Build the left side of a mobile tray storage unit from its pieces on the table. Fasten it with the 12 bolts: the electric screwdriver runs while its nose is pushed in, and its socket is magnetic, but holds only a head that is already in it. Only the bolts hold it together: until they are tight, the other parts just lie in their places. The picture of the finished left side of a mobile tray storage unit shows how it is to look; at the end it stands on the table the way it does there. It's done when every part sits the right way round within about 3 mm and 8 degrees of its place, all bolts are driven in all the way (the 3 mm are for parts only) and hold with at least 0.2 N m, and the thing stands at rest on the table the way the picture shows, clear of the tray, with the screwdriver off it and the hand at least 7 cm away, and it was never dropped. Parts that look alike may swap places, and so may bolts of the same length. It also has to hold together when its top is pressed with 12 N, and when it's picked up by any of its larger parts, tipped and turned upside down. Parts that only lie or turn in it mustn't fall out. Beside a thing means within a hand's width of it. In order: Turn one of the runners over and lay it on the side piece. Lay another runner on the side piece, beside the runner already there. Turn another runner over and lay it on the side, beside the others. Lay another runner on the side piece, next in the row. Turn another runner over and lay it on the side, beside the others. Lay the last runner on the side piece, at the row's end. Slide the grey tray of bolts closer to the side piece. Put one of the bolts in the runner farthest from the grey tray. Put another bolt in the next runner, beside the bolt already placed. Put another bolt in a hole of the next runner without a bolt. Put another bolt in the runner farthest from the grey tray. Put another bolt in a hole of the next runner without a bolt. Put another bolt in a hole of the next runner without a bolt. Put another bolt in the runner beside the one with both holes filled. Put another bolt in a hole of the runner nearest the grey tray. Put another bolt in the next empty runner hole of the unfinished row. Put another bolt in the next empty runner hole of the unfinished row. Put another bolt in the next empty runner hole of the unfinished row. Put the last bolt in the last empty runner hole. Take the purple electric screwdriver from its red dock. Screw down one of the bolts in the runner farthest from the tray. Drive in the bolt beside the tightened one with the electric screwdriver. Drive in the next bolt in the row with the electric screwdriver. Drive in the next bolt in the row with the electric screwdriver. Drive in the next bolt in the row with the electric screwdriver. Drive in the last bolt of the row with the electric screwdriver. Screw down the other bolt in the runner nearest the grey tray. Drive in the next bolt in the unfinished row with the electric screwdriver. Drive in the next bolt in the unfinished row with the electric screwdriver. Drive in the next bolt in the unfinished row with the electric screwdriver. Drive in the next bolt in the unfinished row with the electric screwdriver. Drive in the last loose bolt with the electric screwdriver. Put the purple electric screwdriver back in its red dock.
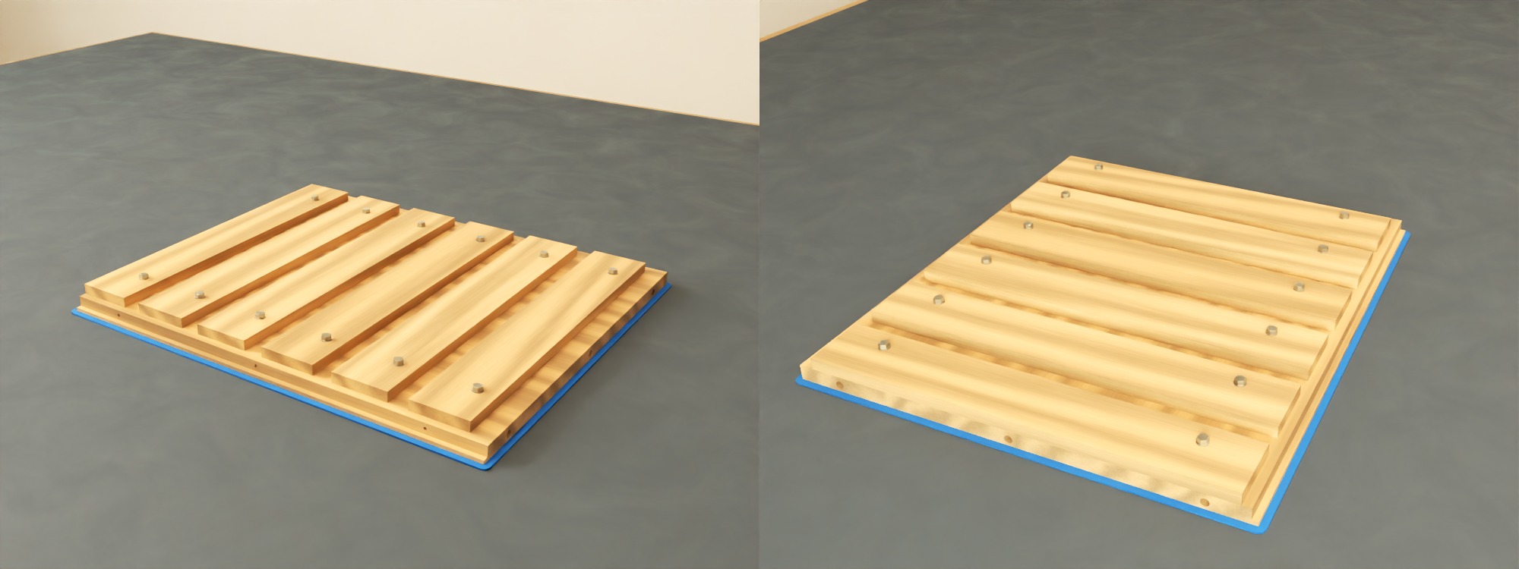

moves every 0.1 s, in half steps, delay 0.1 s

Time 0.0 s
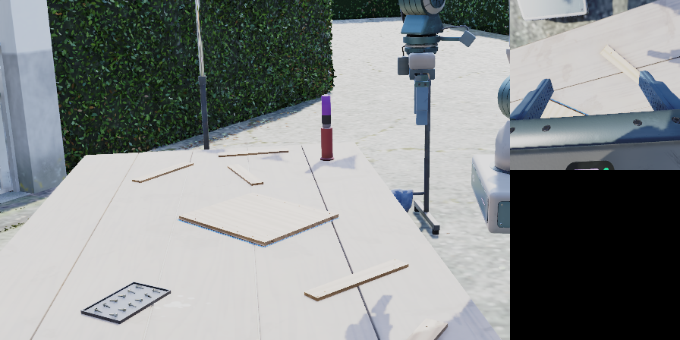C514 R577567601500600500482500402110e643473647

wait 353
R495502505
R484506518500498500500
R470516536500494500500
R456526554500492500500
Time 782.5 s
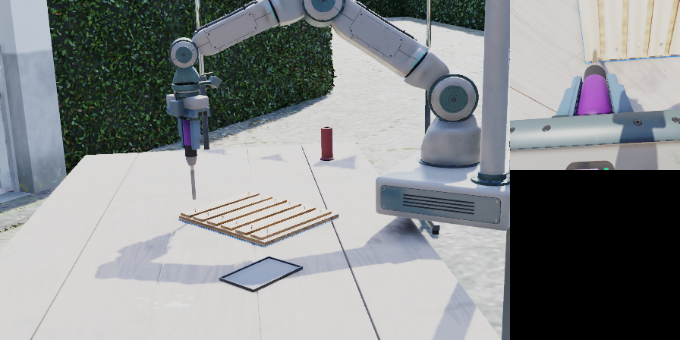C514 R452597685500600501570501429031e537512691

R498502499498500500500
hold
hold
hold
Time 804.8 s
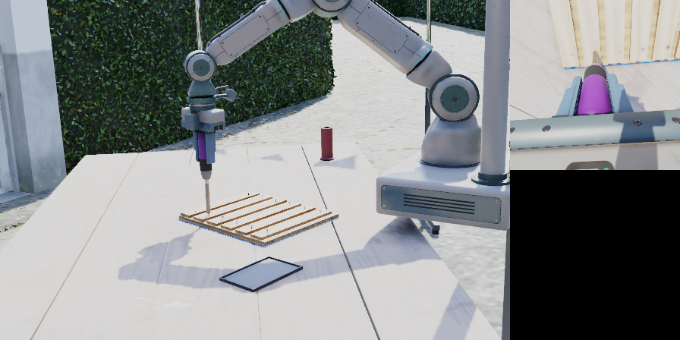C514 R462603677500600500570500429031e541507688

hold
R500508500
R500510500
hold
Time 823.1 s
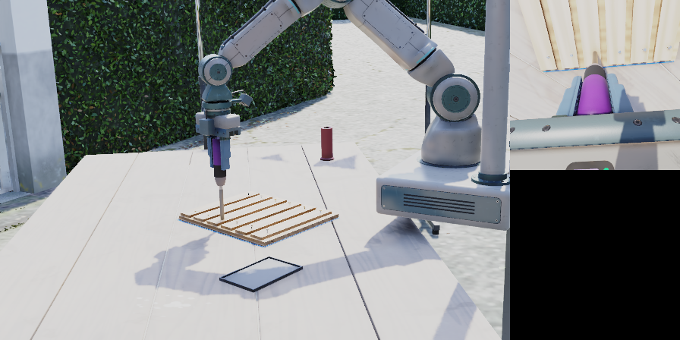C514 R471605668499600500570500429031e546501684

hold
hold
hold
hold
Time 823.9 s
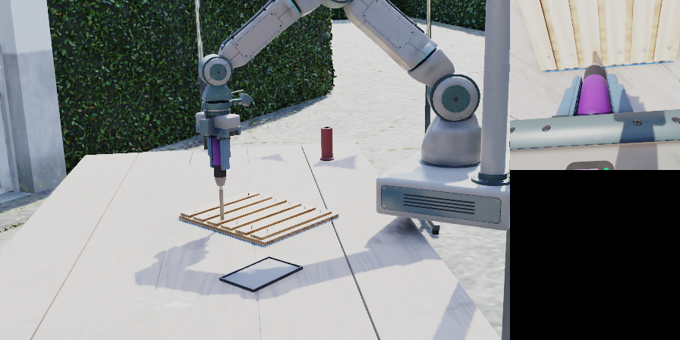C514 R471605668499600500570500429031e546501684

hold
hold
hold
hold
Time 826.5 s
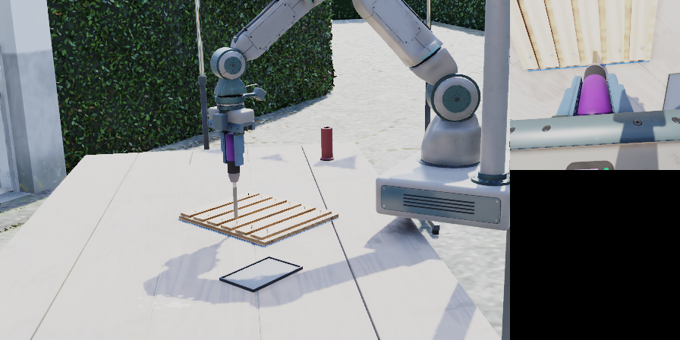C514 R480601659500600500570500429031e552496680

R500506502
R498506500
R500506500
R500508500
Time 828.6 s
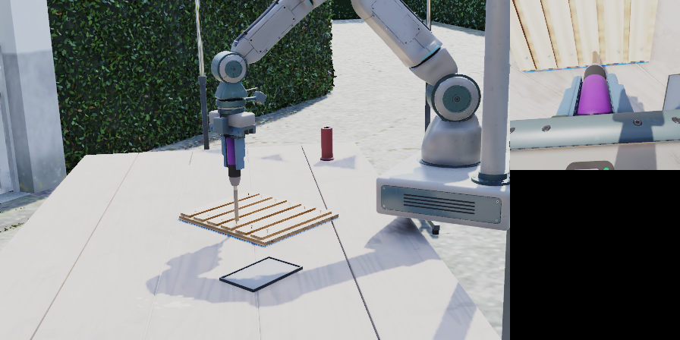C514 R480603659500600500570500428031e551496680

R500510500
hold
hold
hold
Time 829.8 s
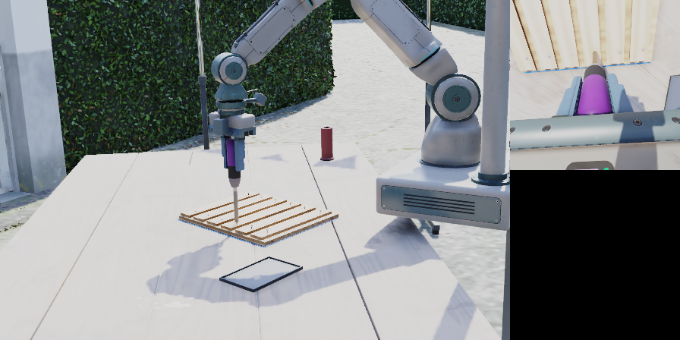C514 R480604659500600500570500429031e551496681

hold
R500508502
R500506502
R500508502
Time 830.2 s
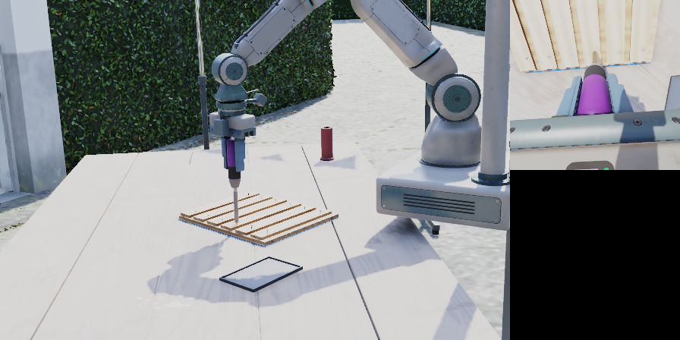C514 R480604659499600500570500429031e551496680

hold
hold
hold
R502510501
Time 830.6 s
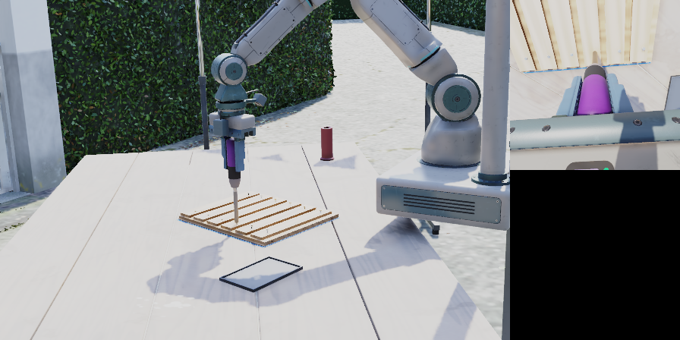C514 R480604659500600500570500429031e551497680

hold
hold
hold
hold
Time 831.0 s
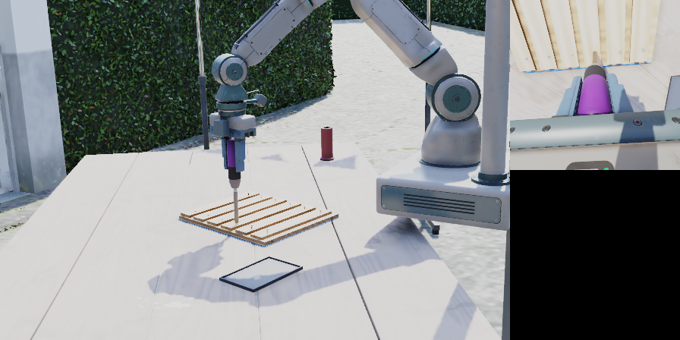C514 R480604659499600500570500429031e551496680

hold
hold
hold
hold
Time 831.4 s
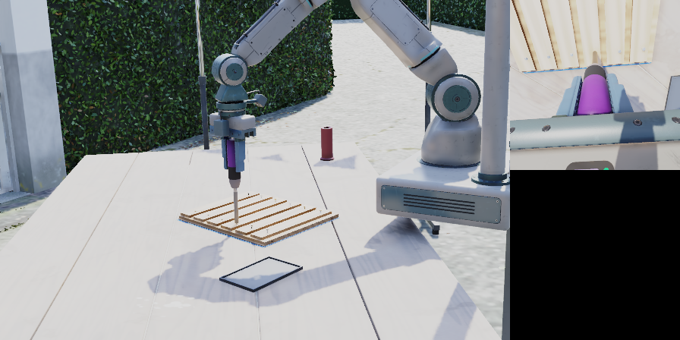C514 R480605659499600500570500429031e551497680

R500510500
hold
R500508502
hold
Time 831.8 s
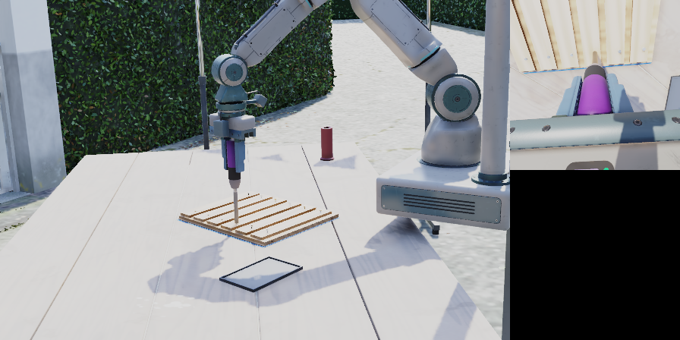C514 R480605659500600500570500429031e551497680

R502508501
hold
hold
hold
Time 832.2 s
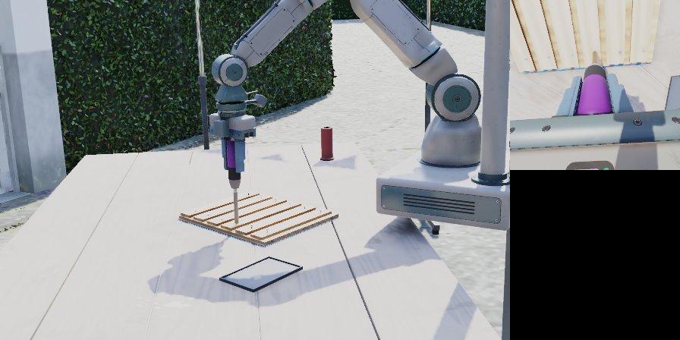C514 R480605659499600500570500429031e551497680

R500508502
hold
R500510502
hold
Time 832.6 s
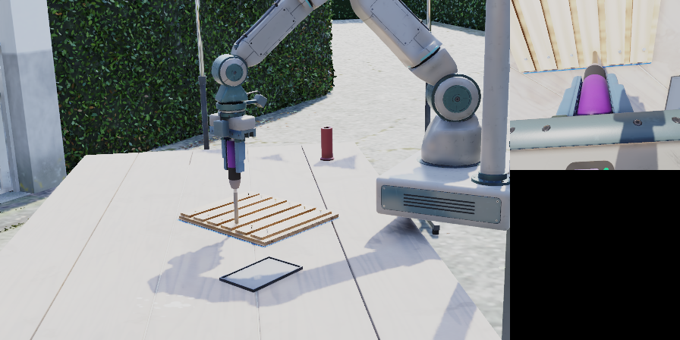C514 R480605659499600500570500429031e551497680

hold
hold
hold
hold
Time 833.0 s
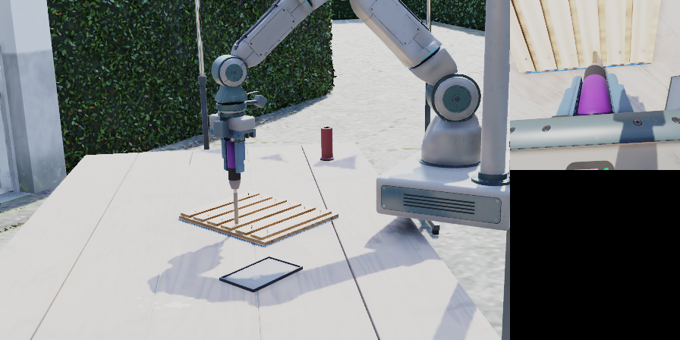C514 R480605659500600500570500429031e551497680

hold
hold
hold
hold
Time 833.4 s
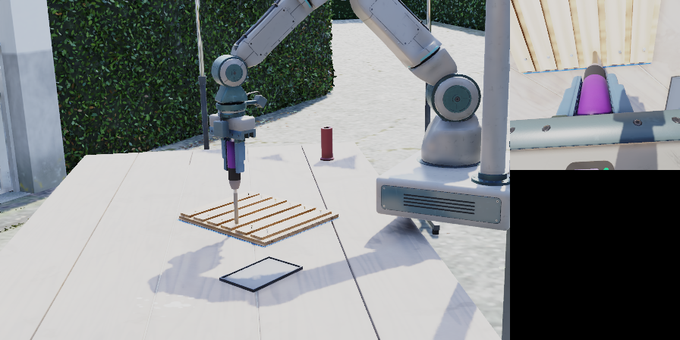C514 R480605659500600500570500429031e550497680

hold
R500510502
hold
R502508501
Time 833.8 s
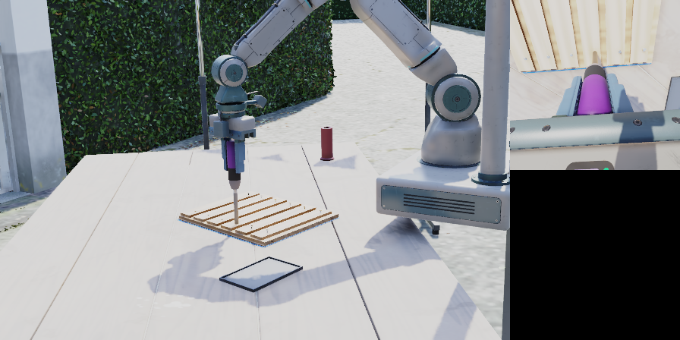C514 R480605659500600500570500429031e550497680

hold
hold
hold
hold
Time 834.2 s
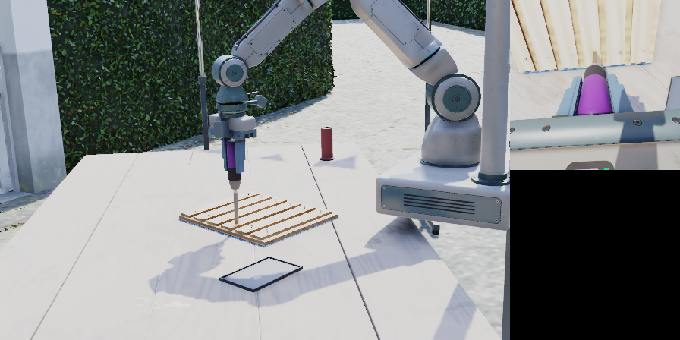C514 R480605659499600500570500429031e551497680

hold
hold
hold
hold
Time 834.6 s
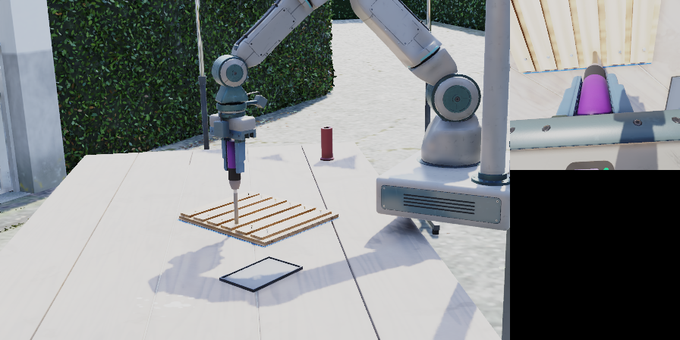C514 R480605659499600500570500429031e551497680

hold
hold
hold
hold
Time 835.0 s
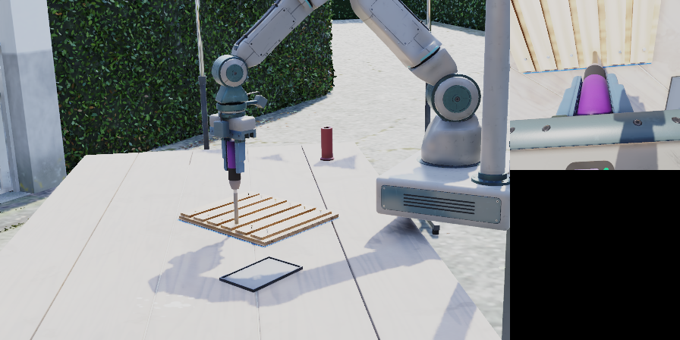C514 R480605659499600500570500429031e551497680

R500504500
R500492500
R500478498
R505470495
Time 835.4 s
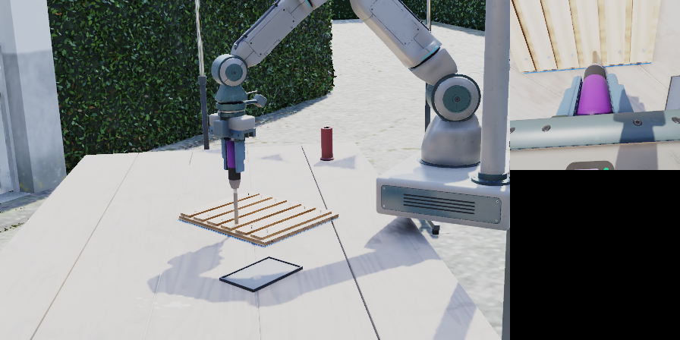C514 R480604659500600500570500429031e551497680

R515464486
R534476469
R545490456
R541504459
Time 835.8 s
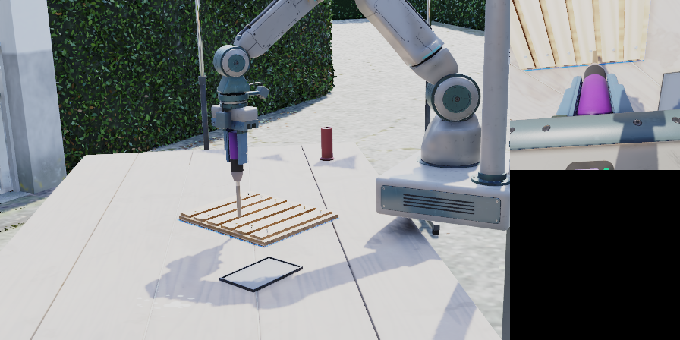C514 R483599656500600500570500428031e555493679

R526510471
R511512487
R503510497
R500506502
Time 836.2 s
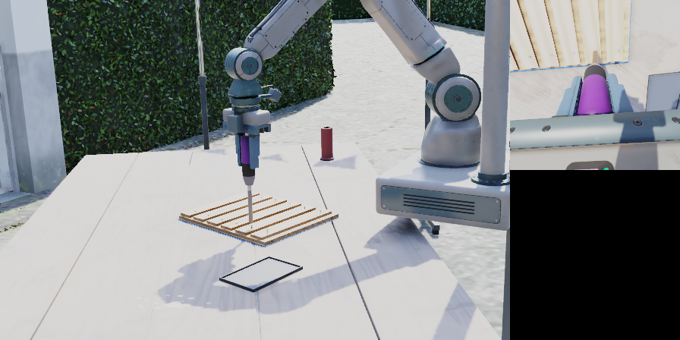C514 R489601649500600500570500428031e557492676

R500506502
R500506500
R502506500
R500506500
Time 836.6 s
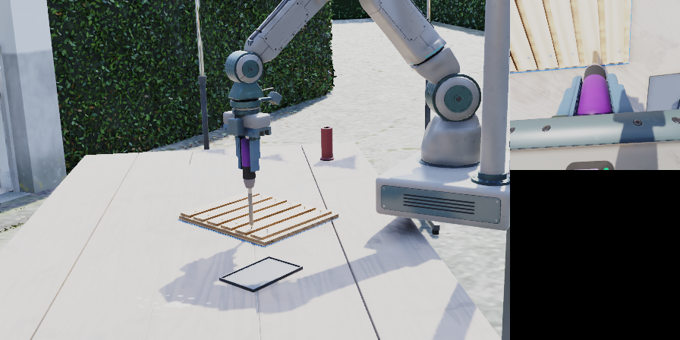C514 R489602649500600500570500429031e556492676

R500508500
hold
hold
hold
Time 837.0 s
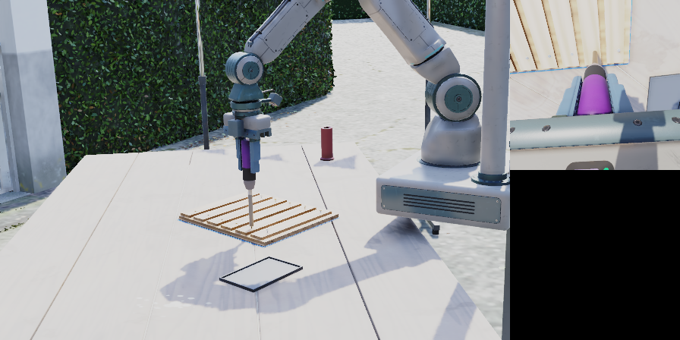C514 R489603649500600500570500428031e556493676

hold
hold
hold
hold
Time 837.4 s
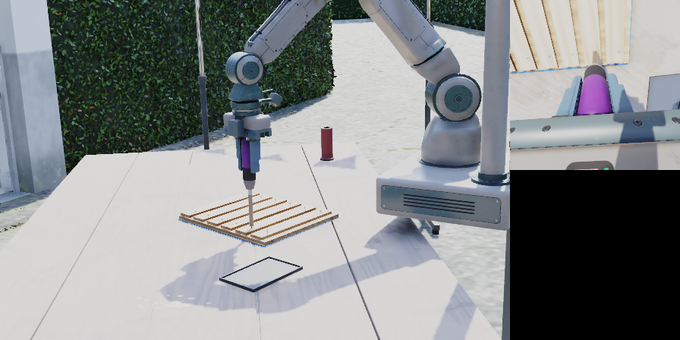C514 R489603649500600500570500428031e556493676

hold
R500506500
hold
R500506500
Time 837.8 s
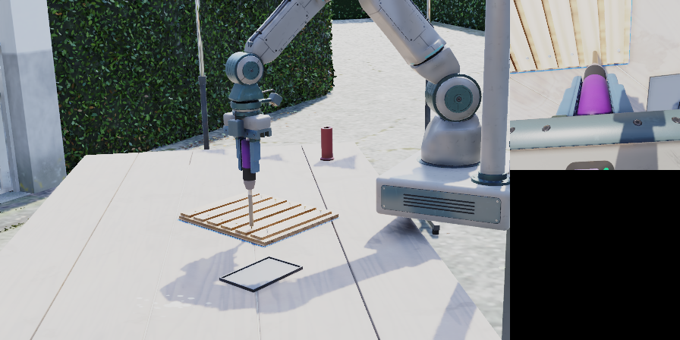C514 R489603649500600500570500428031e556493676

R500506500
hold
R500508502
hold
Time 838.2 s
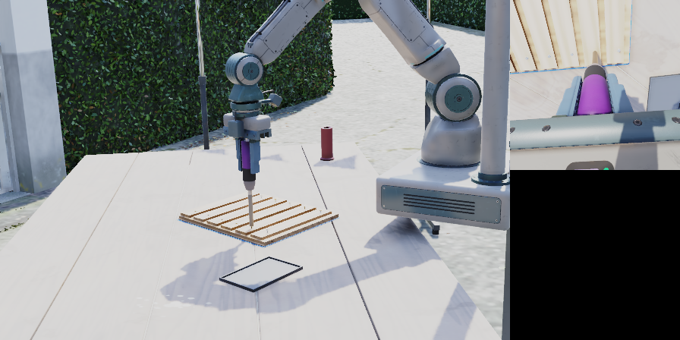C514 R489603649500600500570500428031e555493676

hold
R500506500
hold
R500508500
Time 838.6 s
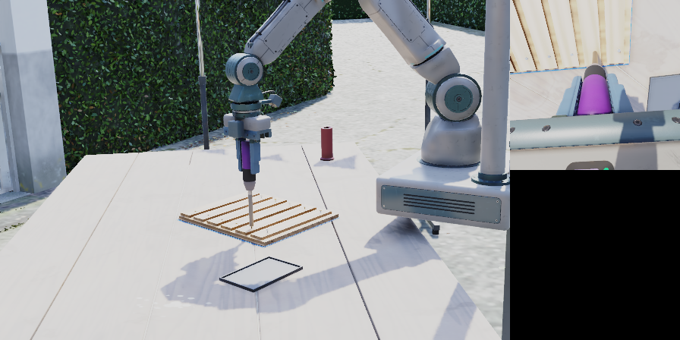C514 R489604649500600500570500428031e555493676

hold
hold
hold
hold
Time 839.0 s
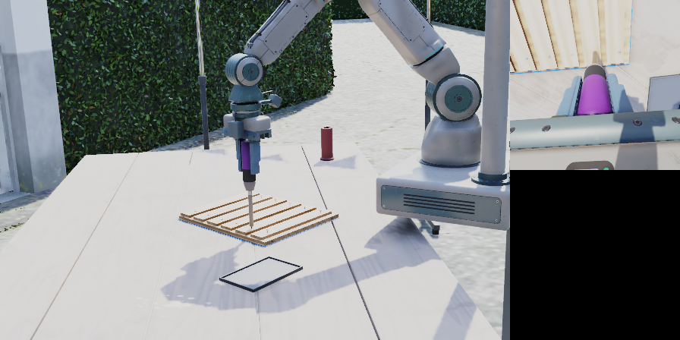C514 R489604649500600500570500428031e555493676

R500508500
hold
hold
hold
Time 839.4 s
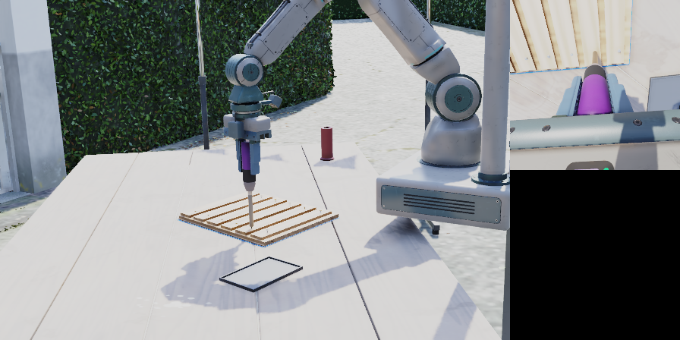C514 R489604649500600500570500429031e555493676

hold
R500508500
hold
hold
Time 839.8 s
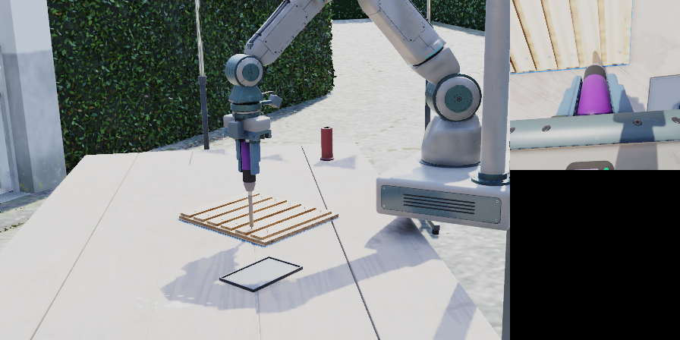C514 R489604649500600500570500428031e555493676

hold
hold
R500508502
hold
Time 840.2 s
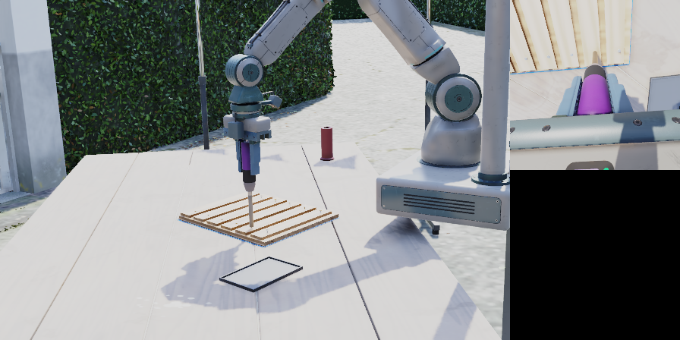C514 R489604649500600500570500429031e555493676

hold
hold
R500508500
hold
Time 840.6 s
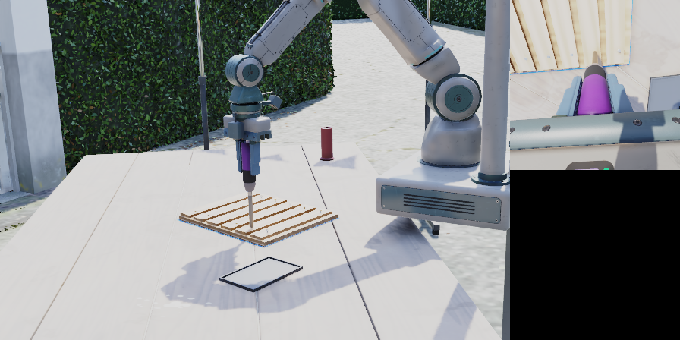C514 R489604649500600500570500429031e555493676

hold
hold
hold
hold
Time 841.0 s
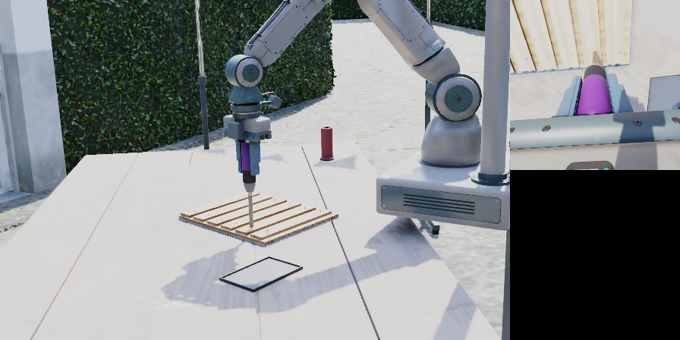C514 R489605649500600500570500429031e555493676

R500508500
hold
hold
hold
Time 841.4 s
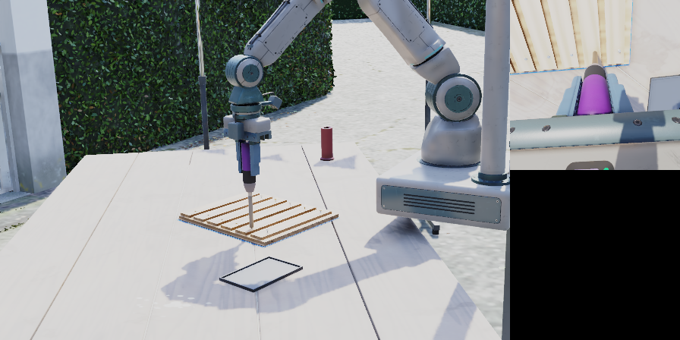C514 R489605649500600500570500429031e555493676

hold
R500508500
hold
hold
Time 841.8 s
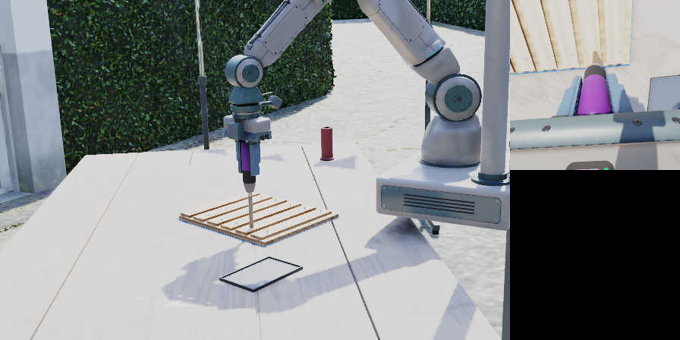C514 R489605649500600500570500428031e555493676

hold
hold
R500508502
hold
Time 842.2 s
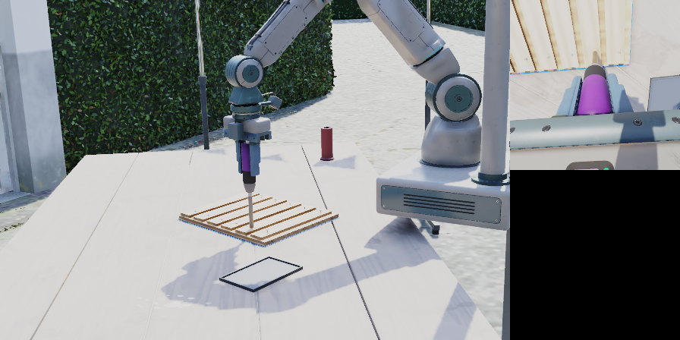C514 R489605649500600500570500429031e555493676

hold
R500508500
hold
hold
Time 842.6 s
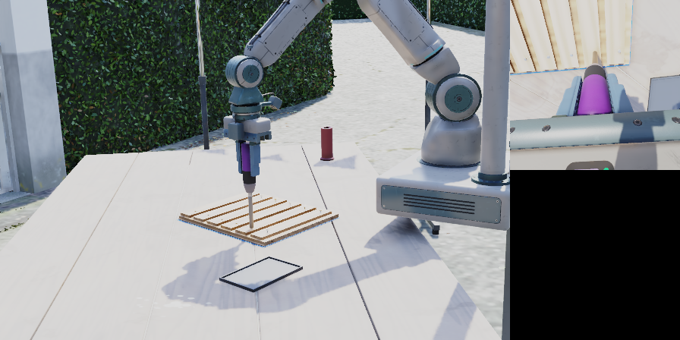C514 R489605649500600500570500428031e555493676

hold
hold
hold
hold
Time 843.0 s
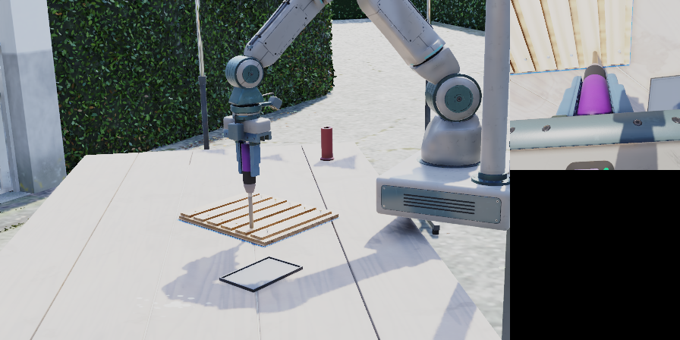C514 R489605649500600500570500429031e555493676

R500508500
hold
hold
R500508502
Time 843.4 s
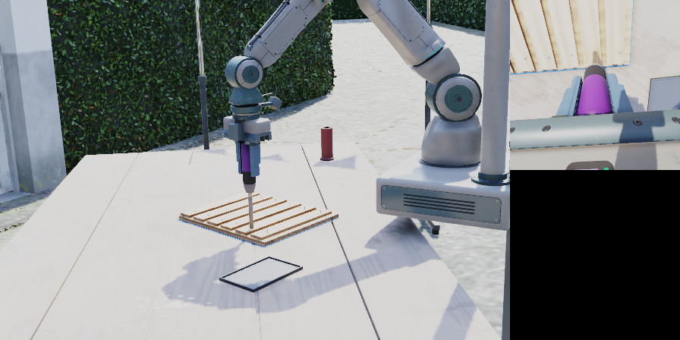C514 R489605649500600500571500429031e555494676

hold
hold
R500508500
hold
